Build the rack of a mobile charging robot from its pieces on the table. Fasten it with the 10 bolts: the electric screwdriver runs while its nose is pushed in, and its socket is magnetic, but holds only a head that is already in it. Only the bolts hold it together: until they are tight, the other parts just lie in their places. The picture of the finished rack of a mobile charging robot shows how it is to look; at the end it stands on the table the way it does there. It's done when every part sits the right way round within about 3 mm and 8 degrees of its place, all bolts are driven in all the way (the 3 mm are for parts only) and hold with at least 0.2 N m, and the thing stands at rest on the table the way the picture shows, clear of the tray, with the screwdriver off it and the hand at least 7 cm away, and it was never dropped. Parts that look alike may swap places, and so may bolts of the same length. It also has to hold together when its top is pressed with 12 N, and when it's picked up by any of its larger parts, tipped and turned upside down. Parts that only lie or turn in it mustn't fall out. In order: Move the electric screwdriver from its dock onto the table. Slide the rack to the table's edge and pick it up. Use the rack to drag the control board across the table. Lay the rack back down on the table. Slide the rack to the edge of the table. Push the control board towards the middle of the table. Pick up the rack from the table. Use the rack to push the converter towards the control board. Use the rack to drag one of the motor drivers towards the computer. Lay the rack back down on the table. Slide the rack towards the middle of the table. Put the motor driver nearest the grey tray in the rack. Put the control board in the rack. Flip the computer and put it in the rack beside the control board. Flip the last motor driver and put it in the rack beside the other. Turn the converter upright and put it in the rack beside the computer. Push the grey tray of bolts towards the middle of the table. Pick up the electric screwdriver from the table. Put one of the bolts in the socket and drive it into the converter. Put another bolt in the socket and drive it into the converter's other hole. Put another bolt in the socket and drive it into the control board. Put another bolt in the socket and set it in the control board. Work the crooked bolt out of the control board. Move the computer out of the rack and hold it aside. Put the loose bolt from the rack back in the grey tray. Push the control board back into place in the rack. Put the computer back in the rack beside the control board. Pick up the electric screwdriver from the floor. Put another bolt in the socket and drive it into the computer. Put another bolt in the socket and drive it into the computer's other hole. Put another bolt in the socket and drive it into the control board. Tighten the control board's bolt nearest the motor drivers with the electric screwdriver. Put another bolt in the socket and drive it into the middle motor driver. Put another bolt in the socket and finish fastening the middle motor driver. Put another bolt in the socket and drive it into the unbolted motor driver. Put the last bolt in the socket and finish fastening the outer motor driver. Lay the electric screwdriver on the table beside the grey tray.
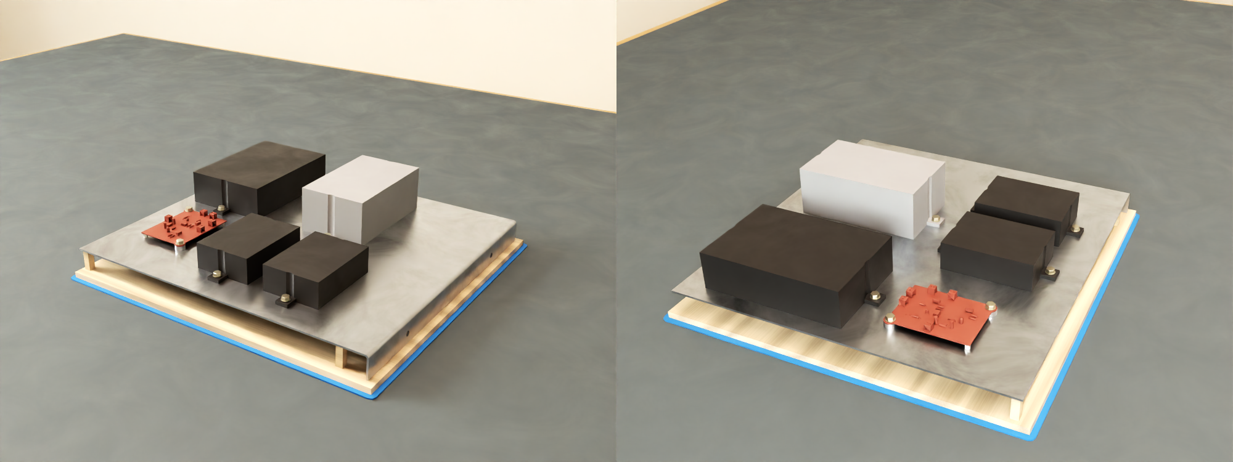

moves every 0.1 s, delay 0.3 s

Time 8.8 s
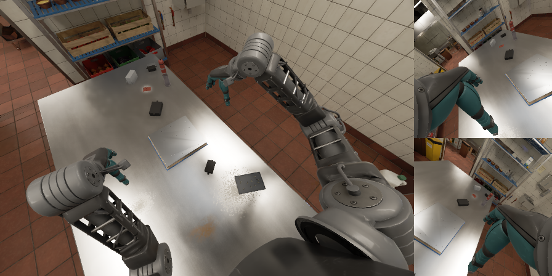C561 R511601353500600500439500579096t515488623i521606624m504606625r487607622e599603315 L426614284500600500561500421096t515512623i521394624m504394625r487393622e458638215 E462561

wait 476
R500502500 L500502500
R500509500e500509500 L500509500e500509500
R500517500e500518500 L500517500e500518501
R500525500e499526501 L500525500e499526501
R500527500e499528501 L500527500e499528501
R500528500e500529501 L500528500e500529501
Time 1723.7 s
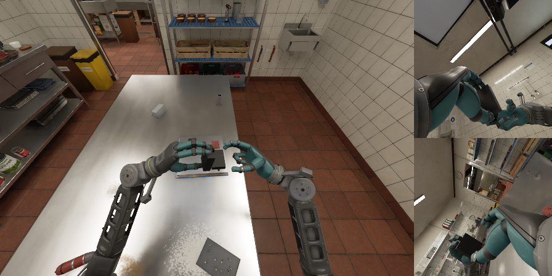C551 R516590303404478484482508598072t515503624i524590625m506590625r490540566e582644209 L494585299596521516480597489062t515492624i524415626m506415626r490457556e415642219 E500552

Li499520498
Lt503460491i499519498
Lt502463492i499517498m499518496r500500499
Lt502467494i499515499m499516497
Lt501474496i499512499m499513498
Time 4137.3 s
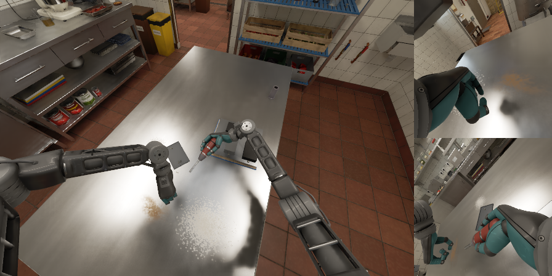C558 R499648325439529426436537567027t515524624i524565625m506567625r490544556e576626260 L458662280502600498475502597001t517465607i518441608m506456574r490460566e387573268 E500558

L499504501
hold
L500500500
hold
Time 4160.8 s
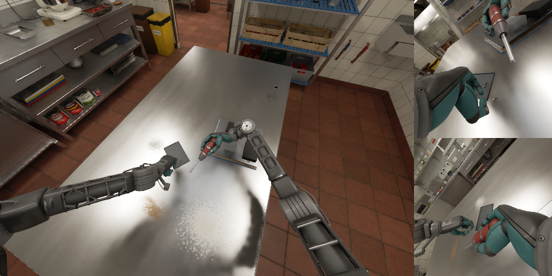C558 R499648325439529426436537567027t515524624i523565625m506567625r490544556e576626260 L456670310501600502467502405001t517465607i518441608m507457574r490460566e372589247 E500558

hold
Ri498486495
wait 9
L504505499
L508512497
L510516496499500500500e508508508
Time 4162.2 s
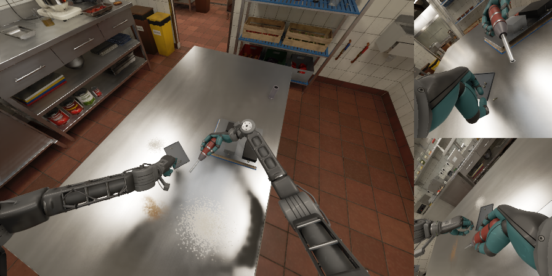C558 R499648325439529426436537567027t515524624i523565625m506567625r490544556e576626260 L456670310501600502467502406001t517465607i518441608m507457574r490460566e372589247 E500558

L509516496
L506514497
L502513498
L501508500
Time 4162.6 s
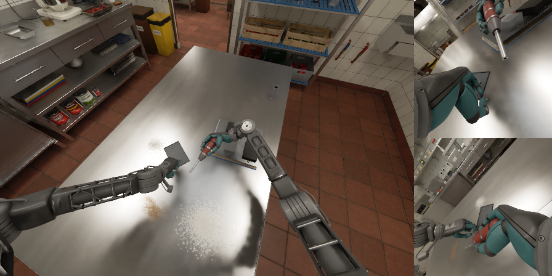C558 R499648325439529426436537567027t515524624i523565625m506567625r490544556e576626260 L459675309501600502467502406001t517465607i518441608m507457574r490460566e374591248 E500558

hold
hold
hold
hold
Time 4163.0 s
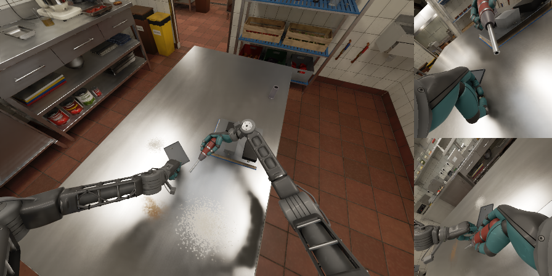C558 R499647325439529426436537567027t515524624i523565625m506567625r490544556e576626260 L461679308501600502467502406001t517465607i518442607m507457574r490460566e376594250 E500558

Li500498501
Lt501500500
Lt500495500i500504501
L498500501
L498499501i500505500
Lt500497500i500505500
Lt500497500i500501500
Lt500501499i500501499
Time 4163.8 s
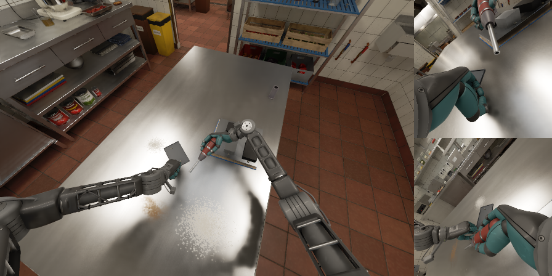C558 R499647325439529426436537567027t515524624i523565625m506567625r490544556e576626260 L460679308501600502467502406000t517461606i519445608m507456574r490460566e376594249 E500558

Lt501499498i501503498m500500499r500500499
L500500500t501498497i501504497m500500497r500500497
Lt501496498i501505498
Li501505498m500500497r500500497
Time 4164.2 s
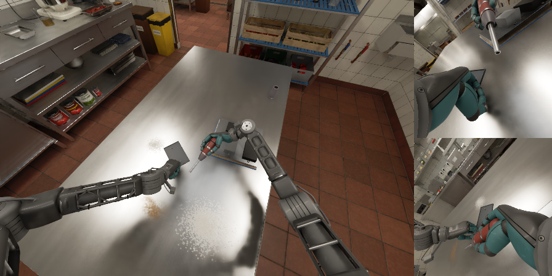C558 R499647325439529426436537567027t515524624i523565625m506567625r490544556e576626260 L460678308501600501467502406000t517460606i519447608m507456574r490460566e375593249 E500558

Lt501495497i501505497m500500497r500500497
Lt501493497i501505497m500500497
Lt500493497m500500497r500500497
Lm500500497
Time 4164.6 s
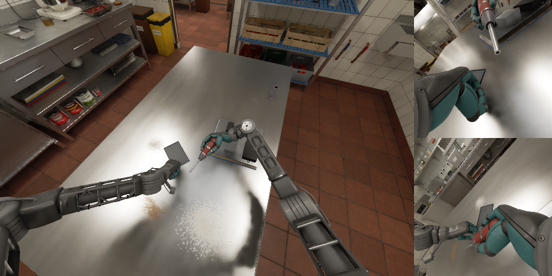C558 R499647325439529426436537567027t515524624i523565625m506567625r490544556e576626260 L460678308501600501467502406000t518461606i520448608m507456571r490460563e375593249 E500558

Lt500494497i500506496m500500497r500499497
Lm500500497
L500499500t501496498i501505497m500500497r500499498
Rt504531489 L500496500i501504497m500499498r500499498
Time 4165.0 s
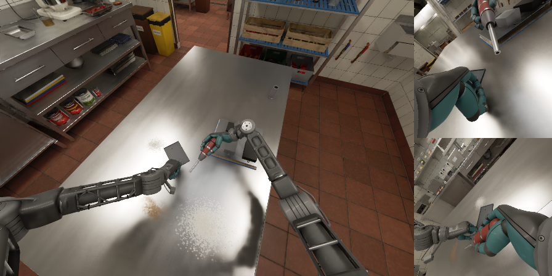C558 R499647325439529426436537567027t515524624i523565625m506567625r490544556e576626260 L460678308501600501467502406000t518460606i520448608m507456567r490460559e375593249 E500558

L500493501t501497499i501504498r500499499
L500490501t500498499i500503498m500499501r500499500
L500490500m500500502r500500502
hold
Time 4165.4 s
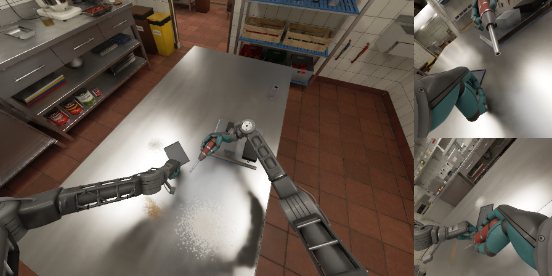C558 R499647325439529426436537567027t515524624i523565625m506567625r490544556e576626260 L460677308501600501467502406000t518460606i519448608m507456564r490458556e375593249 E500558

Lm500501502r500501502
Li500502498m500501502r500501502
Lt500499499m500500502
hold
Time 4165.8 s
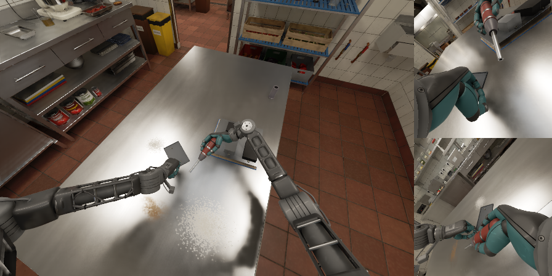C558 R499647325439529426436537567027t515524624i523565625m506567625r490544556e576626260 L460675308501600501467502406000t517460606i519448608m507456565r490458558e375592249 E500558

Lm500500502r500500501
hold
hold
Li500502499r500500501
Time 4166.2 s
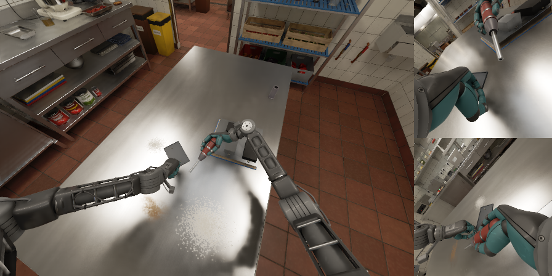C558 R499647325439529426436537567027t515524624i523565625m506567625r490544556e576626260 L460675308501600501467502406000t517460606i519447608m507456568r490459560e375592249 E500558

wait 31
L503498499499503501500
L507495496497507501500
L512493492494511502500
L515494489492515502500e506488513
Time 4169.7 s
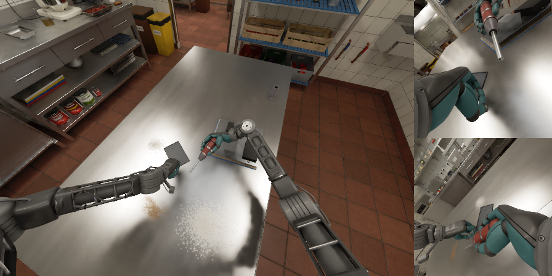C558 R499647325439529426436537567027t515524624i523565625m506567625r490544556e576626260 L460675308501600501467501406000t517460606i519447608m507456569r490459561e375592249 E500558

L515495489492517502500
L509496491493517502500
L499500492499516500500
L490503494507515498500
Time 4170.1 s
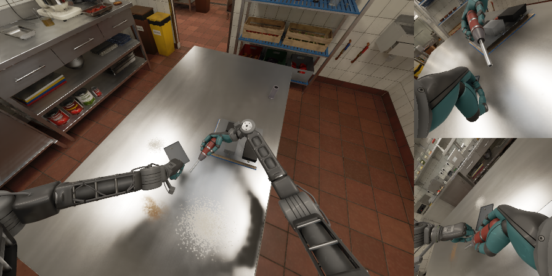C558 R499647325439529426436537567027t515524624i523565625m506567625r490544556e576626260 L465672304497600493451493413000t517460606i519447608m507456569r490459561e376589252 E500558

L484505493510515497500
Ri498486496 L484505493510516496500
L489504494507517497500
L494503494503518499500
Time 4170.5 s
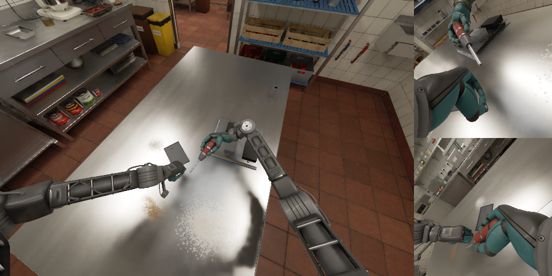C558 R499648325439529426436537567027t515524624i523565625m506567625r490544556e576626260 L464673301496600497433495426000t517460606i519447608m507456569r490459561e375586252 E500558

L498500494501519501500e501481509
L499500492501520501500
L499500491501520501500
L499500490501519501500e504485508
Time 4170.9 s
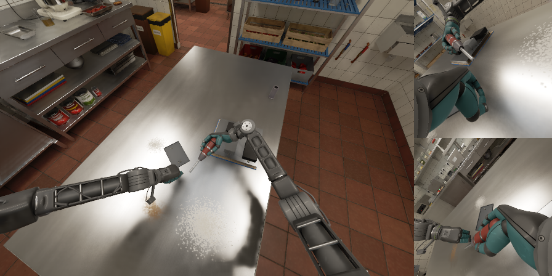C558 R499648325439529426436537567027t515524624i523566625m506567625r490544556e576626260 L460674298499600505417502445000t517460606i519448608m507456569r490459561e370583247 E500558

L499500491501519501500e502492504
L499501490501520500500e500499500
L499500490501520500500
L500499490501520500500
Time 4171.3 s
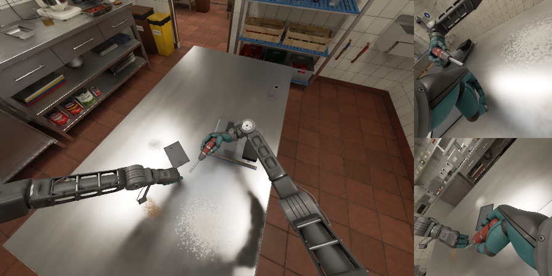C558 R499647325439529426436537567027t515524624i523566625m506567625r490544556e576626260 L460673295500600507405502470000t517460606i519448608m507456569r490459561e372575251 E500558

L500500490501520500500
L500500490501520500500
L500500490501520500500
R500500500 L500499491502519499500
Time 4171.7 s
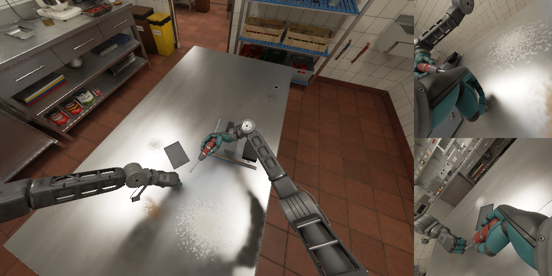C558 R499647325439529426436537567027t515524624i523566625m506567625r490544556e576626260 L460674291502600509400502498000t517460606i519448608m507456569r490459561e371575250 E500558

R499507499 L500500490502519499500
R496516496 L499500490501519500500
R487518485 L499500489501520500500e504501506
R477512473 L500500490501520500500
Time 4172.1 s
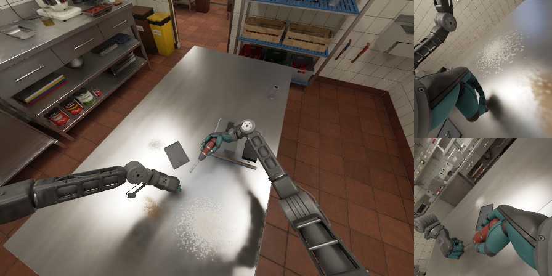C558 R499648325439529426436537567027t515524624i523566625m506567625r490544556e576626260 L460674287505599510403503525000t517460606i519448608m507456569r490459561e371578250 E500558

R473511468 L499501490501519499500
R475513469 L499502492501518499500
R480518477 L500504494501514500500
R486521485 L501504496500509500500
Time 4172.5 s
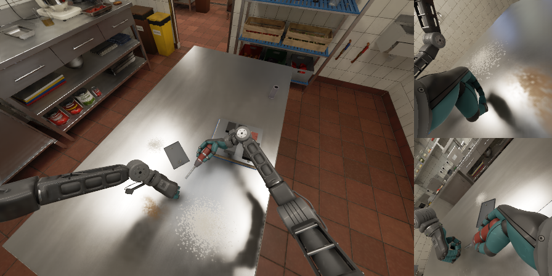C558 R494654317439529427436537568027t515524624i523566625m506567625r490544556e576631254 L461674282509599510415502552000t517460606i519448608m507456569r490459561e374580252 E500558

R490519490 L500507498500504500500
R490514490 L499509499
R493508493 L500508499
R497503497
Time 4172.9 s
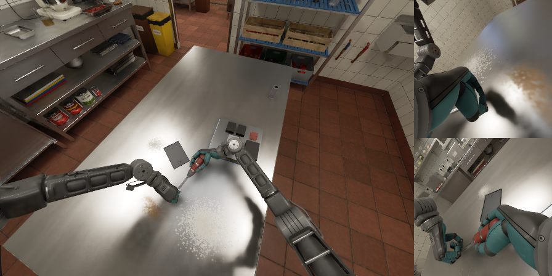C558 R487662308439529427437537568027t515524624i523566625m506567625r490544556e575636248 L461676280511599509425502566000t517460606i519448608m507456569r490459561e376581254 E500558

hold
hold
hold
hold
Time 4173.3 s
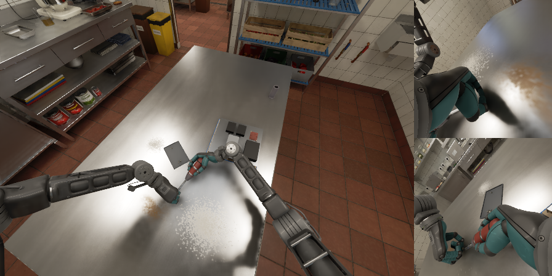C558 R484665306439529427436537568027t515524624i523566625m506567625r490544556e573637246 L461678280511599509425502566000t517460606i519448608m507456569r490459561e376583255 E500558

hold
hold
hold
hold
hold
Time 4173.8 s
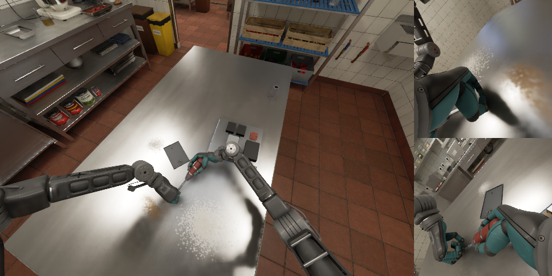C558 R484665306439529427436537568027t515524624i523566625m506567625r490544556e573637246 L461678280511599509425502566000t517460606i519448608m507456569r490459561e376583255 E500558

Rt503530490
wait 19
Lt501499500
hold
hold
hold
hold
hold
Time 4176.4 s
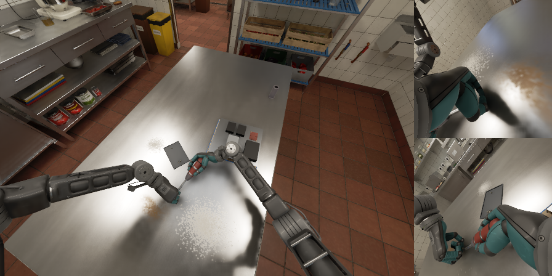C558 R484665306439529427436537568027t515524624i523566625m506567625r490544556e573637246 L461678280511599509425502566000t518460606i519448608m507456569r490459561e376583255 E500558

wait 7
Lt499499500
hold
hold
hold
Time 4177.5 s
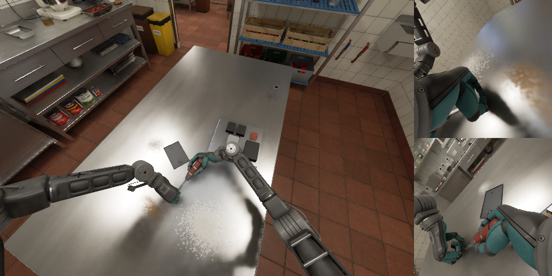C558 R484665306439529427436537568027t515524624i523566625m506567625r490544556e573637246 L461678280511599509425502566000t518460606i519448608m507456569r490459561e376583255 E500558

Lt500498499
hold
hold
hold
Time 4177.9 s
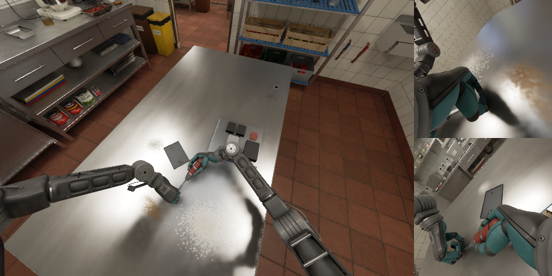C558 R484665306439529427436537568027t515524624i523566625m506567625r490544556e573637246 L461678280511599509425502566000t517461607i519448608m507456569r490459561e376583255 E500558

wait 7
R499500499
R496501497
R493501495
R493501495
R495501496 L499499500
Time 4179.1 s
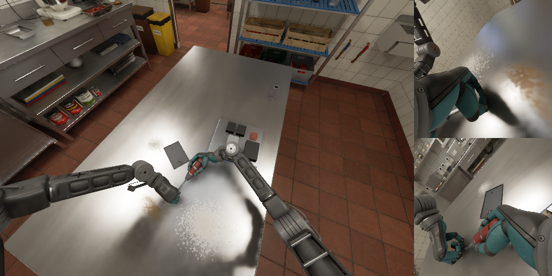C558 R484665306439529427437537568027t515524624i523566625m506567625r490544556e573638246 L461678280511599509425502566000t517460607i519448608m507456569r490459561e376583255 E500558

hold
L500499501
L500501501
R500499501
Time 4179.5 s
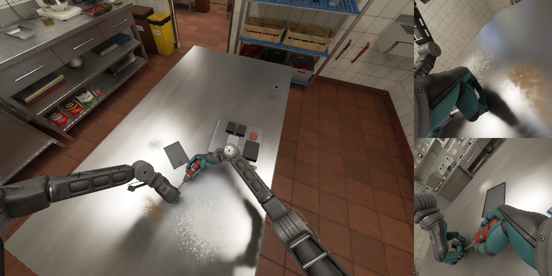C558 R482666304439529427436537568027t515524624i523566625m506567625r490544556e572638245 L461678279511599509425502566000t517460607i519448608m507456569r490459561e376583255 E500558

L500500500
hold
L500499500
Lt501496498i501504498
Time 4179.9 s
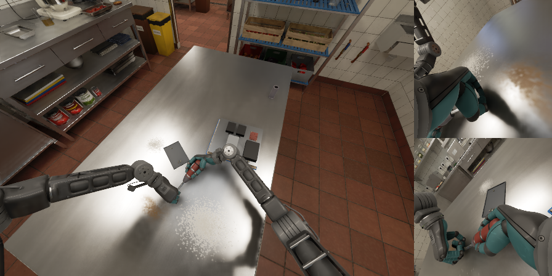C558 R482666304439529427436537568027t515524624i523566625m506567625r490544556e572638244 L461678280511599509425502566000t517460607i519448608m507456569r490459561e376583254 E500558

L500501500t501494497i501506497m500499498r500500498
L500502500i501506496m500500497r500500497
L500501500
Lm500500497r500499497
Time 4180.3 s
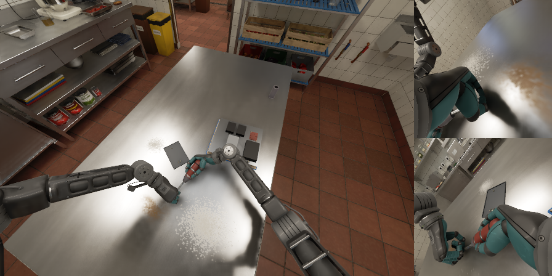C558 R482666304439529427436537568027t515524624i523566625m506567625r490544556e572638245 L461678280511599509425502566000t517460606i519448608m507456569r490459561e376583254 E500558

hold
hold
Lm500499498r500499499
hold
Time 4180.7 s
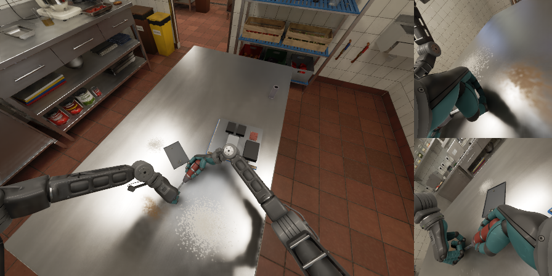C558 R482666304439529427436537568027t515524624i523566625m506567625r490544556e572638245 L461678280511599509425502566000t517460606i519448608m507456565r490459558e376583254 E500558

hold
R499500500
R498500499
R498500498
R498499497
R498499497 L500500500502500499500e500497500
R497500497 L500499501504500497500
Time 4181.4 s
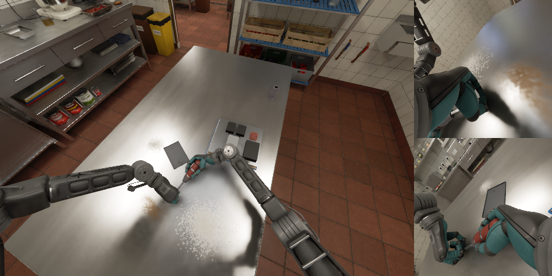C558 R481666303439529427436537568027t515524624i523566625m506567625r490544556e572638244 L461678280511599509425502566000t517460606i519448608m507455562r490457556e376583254 E500558

R496500497t503530490 L500499501506500494500
R495500496 L500500500508500493500
R495500494 L500499500509500493500
R495500493 L501499501509500493500
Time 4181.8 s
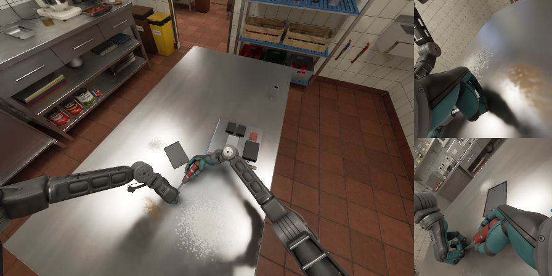C558 R479666303439530426436537567027t515524624i523565625m506567625r490544556e571638245 L459678279513598512425502566000t518460607i519448608m507455562r490457556e374581253 E500558

R495500493 L501499502506500495500
R494500494
R495500494
R496500495 Lt498496498i501503499m500500501
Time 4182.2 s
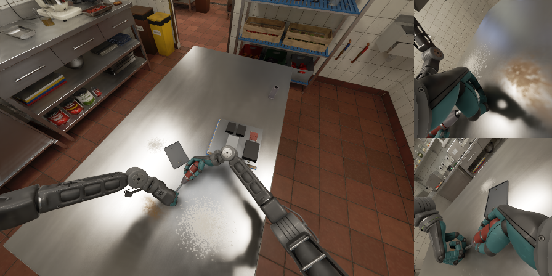C558 R478666302439530426436537568027t514524624i523565625m506567625r490544556e571638244 L459678279522595522425502566000t520460607i519448608m507455562r490457556e370583247 E500558

L502500504m499501502r500501501
Li500502500m499501503r500501502
Rt505530490
Lm500500502r500500502
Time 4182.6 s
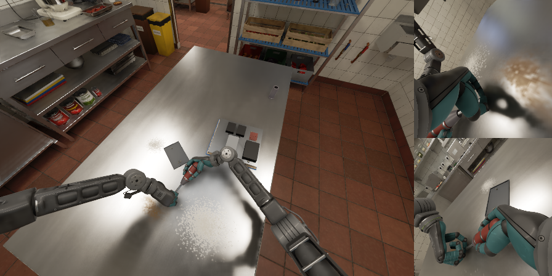C558 R477665301439530427436537568027t513524624i523565625m506567625r490544556e571639243 L459678279524594524425502566000t519461607i520450606m507455562r490457556e370583246 E500558

Lt499495497
hold
R499501497 Lm500500501
R500501499 Lt499497498
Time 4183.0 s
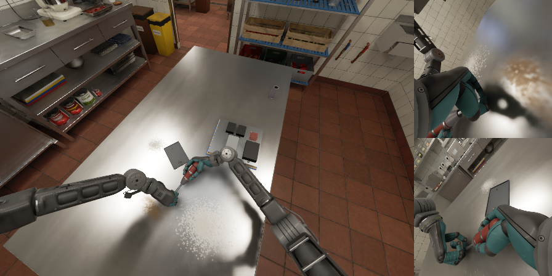C558 R477665301439530427436537568027t514524624i523565625m506567625r490544556e571639243 L459678279524594524425502566000t519461607i520450606m506456565r490458558e370583246 E500558

R501500500t505530490 Lt500499499i500501500
R501500500 Lt500501500i500499500m500500499
Ri498486495 L501500502t500503500i500496500
Lt500506501i499493501m500499500
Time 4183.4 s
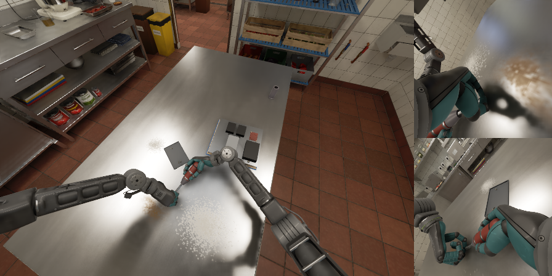C558 R478666301439530427436537568027t514524624i523565625m506567625r490544556e571638244 L459678279524594524425502566000t519461607i520450606m506456566r490458559e370583246 E500558

R499500499 Lt499506501i498490502m500500502r500501503
Lt499505500i498490502r500501505
Lt498504500i498492502m500502505r500501505
Lt499500499i500499500r500501504
